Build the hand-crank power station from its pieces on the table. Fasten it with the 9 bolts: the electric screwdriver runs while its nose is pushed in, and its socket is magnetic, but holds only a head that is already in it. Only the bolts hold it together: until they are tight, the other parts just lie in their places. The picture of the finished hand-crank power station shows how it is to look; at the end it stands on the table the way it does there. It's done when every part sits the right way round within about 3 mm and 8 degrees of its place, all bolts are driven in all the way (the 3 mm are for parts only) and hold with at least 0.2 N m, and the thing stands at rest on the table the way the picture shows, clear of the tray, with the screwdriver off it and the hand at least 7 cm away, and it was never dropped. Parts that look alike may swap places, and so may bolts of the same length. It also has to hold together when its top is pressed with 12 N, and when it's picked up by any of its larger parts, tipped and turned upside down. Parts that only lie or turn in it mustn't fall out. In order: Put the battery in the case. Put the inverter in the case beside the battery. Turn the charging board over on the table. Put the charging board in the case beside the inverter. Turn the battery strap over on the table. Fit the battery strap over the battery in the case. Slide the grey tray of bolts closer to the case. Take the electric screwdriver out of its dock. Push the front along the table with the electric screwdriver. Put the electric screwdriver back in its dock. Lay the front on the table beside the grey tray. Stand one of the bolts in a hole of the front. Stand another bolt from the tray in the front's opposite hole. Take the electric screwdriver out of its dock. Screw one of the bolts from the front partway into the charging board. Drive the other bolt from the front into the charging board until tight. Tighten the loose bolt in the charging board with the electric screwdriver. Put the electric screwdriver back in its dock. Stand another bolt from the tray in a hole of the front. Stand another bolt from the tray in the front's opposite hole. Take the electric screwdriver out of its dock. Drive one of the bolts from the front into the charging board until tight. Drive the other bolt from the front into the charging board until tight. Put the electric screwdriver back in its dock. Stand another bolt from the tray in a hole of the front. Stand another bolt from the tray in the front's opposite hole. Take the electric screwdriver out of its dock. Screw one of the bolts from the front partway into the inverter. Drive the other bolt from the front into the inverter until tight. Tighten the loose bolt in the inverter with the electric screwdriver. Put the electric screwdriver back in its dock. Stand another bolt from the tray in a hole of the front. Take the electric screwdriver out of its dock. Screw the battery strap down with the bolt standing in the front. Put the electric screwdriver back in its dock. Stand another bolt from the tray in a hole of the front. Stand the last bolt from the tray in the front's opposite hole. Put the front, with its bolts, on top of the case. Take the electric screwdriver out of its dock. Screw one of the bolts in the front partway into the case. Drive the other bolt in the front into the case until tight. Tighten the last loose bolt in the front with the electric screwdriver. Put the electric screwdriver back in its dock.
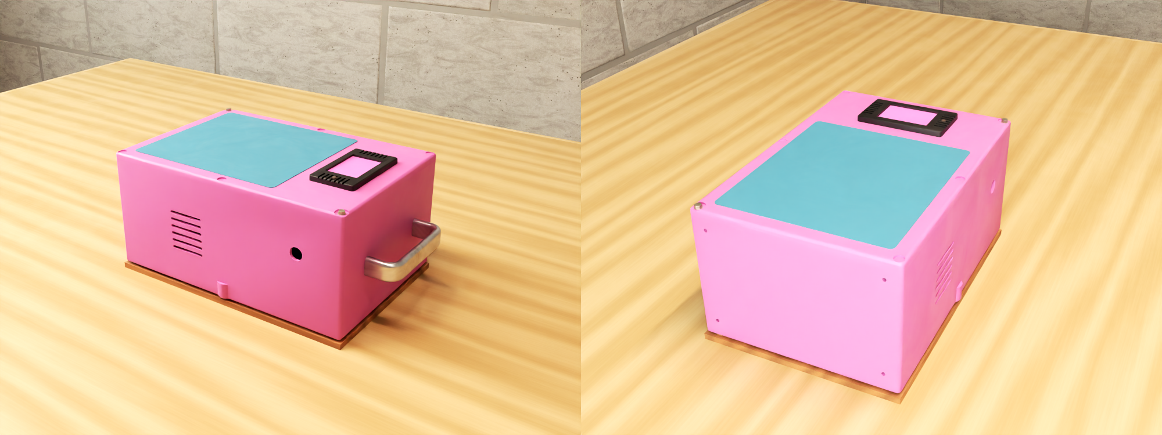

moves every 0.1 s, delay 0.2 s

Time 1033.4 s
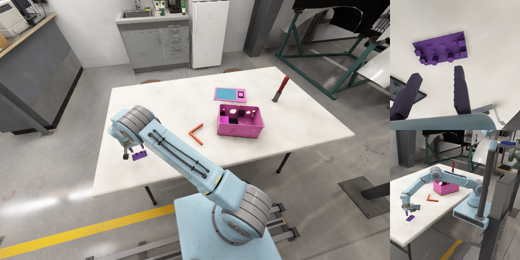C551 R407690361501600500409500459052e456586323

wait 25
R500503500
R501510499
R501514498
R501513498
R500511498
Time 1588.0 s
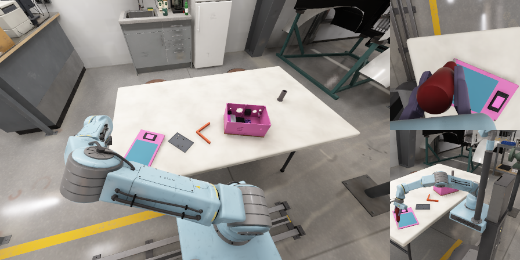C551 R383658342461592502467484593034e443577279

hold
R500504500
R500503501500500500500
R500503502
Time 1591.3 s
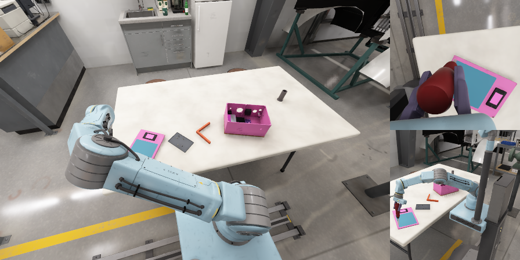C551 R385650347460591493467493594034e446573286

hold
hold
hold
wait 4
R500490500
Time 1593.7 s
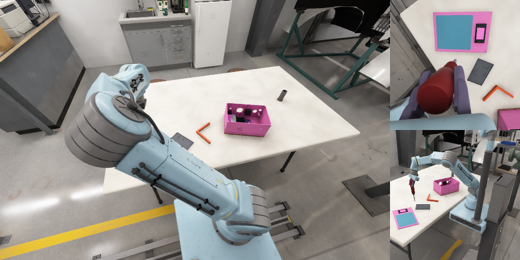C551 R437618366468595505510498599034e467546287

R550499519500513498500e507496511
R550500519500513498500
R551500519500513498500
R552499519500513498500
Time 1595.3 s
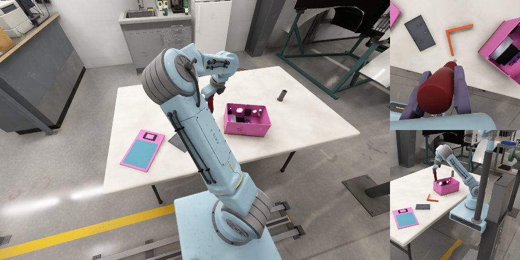C551 R529618401486595526579495561034e488546323

R553499518502513501500
R551498519502513501500
R551498520502513501500
R552498520503513501500e528516529
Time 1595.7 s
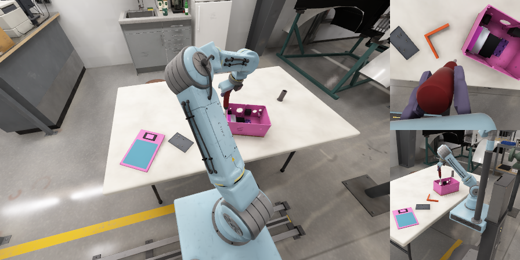C551 R549618408489595531589496546034e499550336

R551499521503512501500
R550500521503512502500
R550500521503513502500
R550500520503513502500
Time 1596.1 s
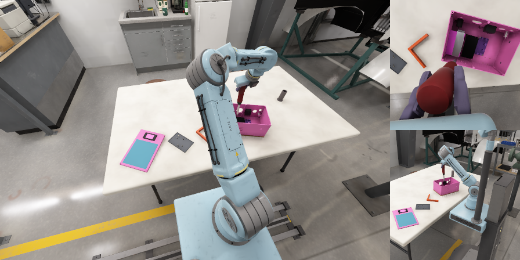C551 R571618417493593536596496528034e512557348

R549500521503512502500
R550500521503512502500
R551502521503512503500e541525518
R544510518503510503500
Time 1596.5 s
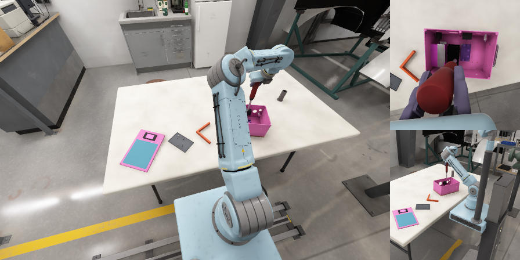C551 R596618427498591541600499507034e529565357

R535521514503508502500
R519529508502505501500
R506535502501502500500
R499538500
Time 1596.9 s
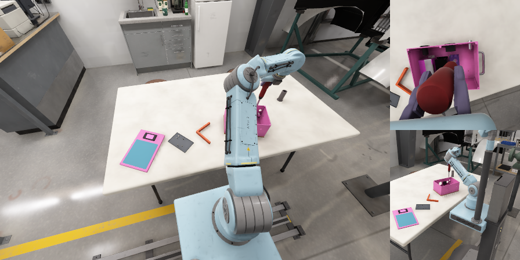C551 R608627432500590544600502497034e542576363

R498539500
R499534499e498519507
R499527498
R499515498
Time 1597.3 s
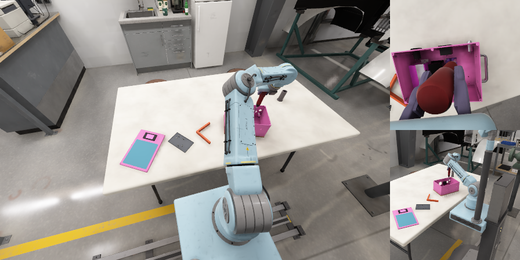C551 R608644432500590544600501497034e541583366

R499505499
hold
hold
R500499500
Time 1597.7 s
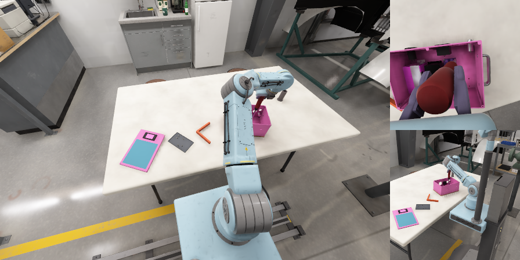C551 R608647432500590544600501497034e540585366

hold
hold
hold
hold
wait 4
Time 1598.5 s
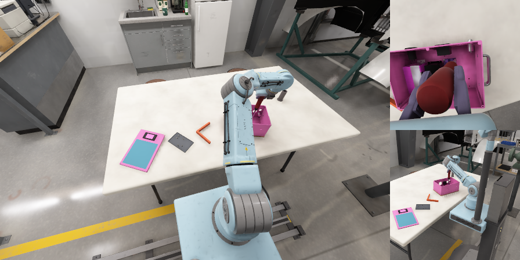C551 R608647432500590544600501497034e540585366

hold
hold
hold
hold
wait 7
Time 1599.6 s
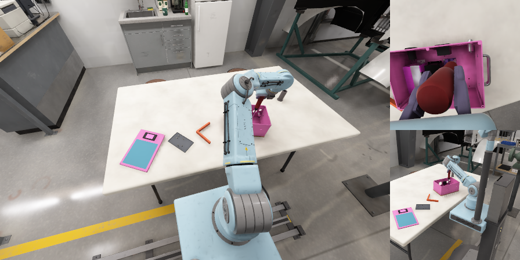C551 R608647432500590544600501497034e540585366

hold
R499500500
R499503501
R498505501
R499506500
R499506499
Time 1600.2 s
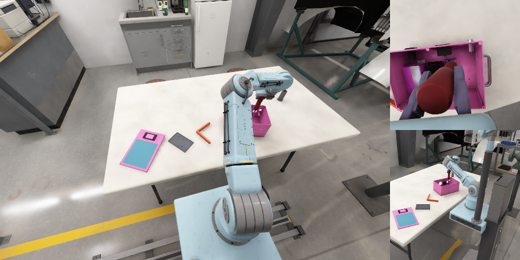C551 R608649432500590544600501497034e540586367

R500506499
R500505500
R500503500
R500502500
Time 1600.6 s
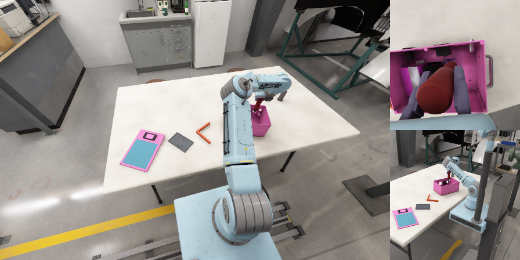C551 R608652432500590544600501497034e540588367

R500502499
hold
R500501500
R499501500499500500500
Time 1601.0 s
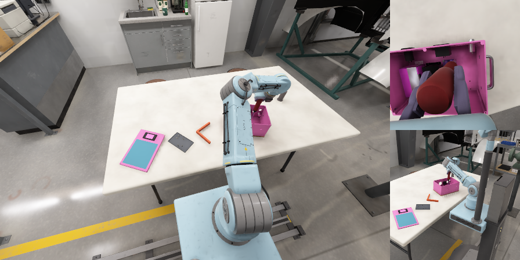C551 R608652432500590544600501497034e540588367

hold
R500501500
hold
hold
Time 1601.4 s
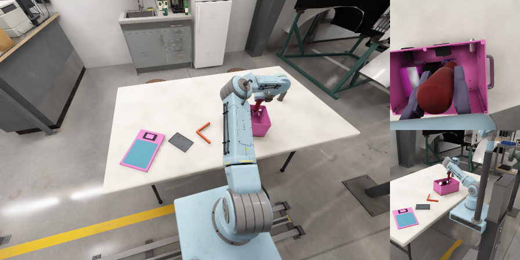C551 R607652432500590544600501497034e540588368

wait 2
R500500501
R501500503
hold
R501500501500500500500
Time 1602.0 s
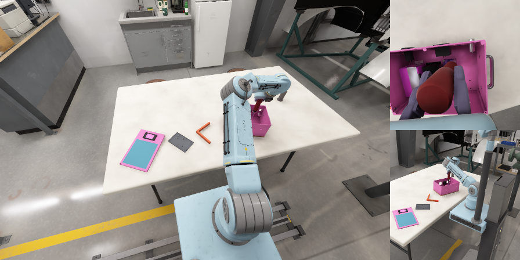C551 R608652432500590543600501497034e541589368

R499500499
R498500497
R498500497
hold
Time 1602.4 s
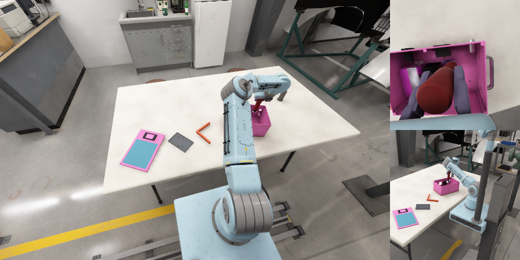C551 R607652432500590543600501497034e540588367

hold
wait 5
R500500501
R502501502
R503501503
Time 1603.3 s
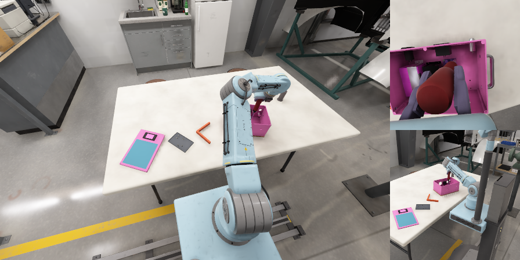C551 R607652432500590543600501497034e540588367

hold
R500501500
R498500497
R497501497
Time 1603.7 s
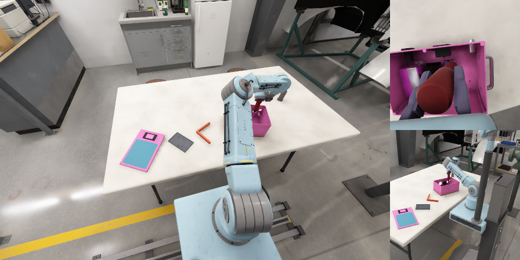C551 R608653433500590543600502497034e541589368

R498501498
R500501500
R502501501
R503501501
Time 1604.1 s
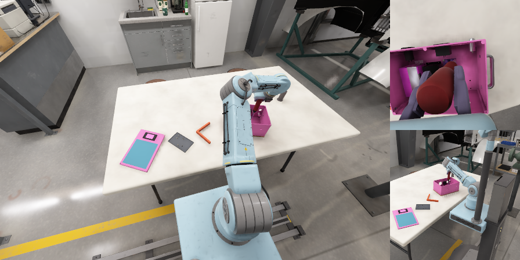C551 R607652432500590544600501497034e540588367

R503501501
hold
hold
hold
